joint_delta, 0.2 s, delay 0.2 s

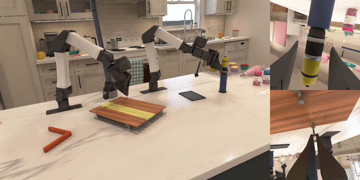R joints 55 7 115 35 53 -54, 206 39 66, -31 60 -73, -89 -46 0, 6. L joints -49 -10 132 -9 90 0, 334 623 149, 59 70 -39, -76 65 1, 55. Camera 1169 -317 412, -88 38 -30, 41 91 -7

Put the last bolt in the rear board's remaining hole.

R502501509486500502498
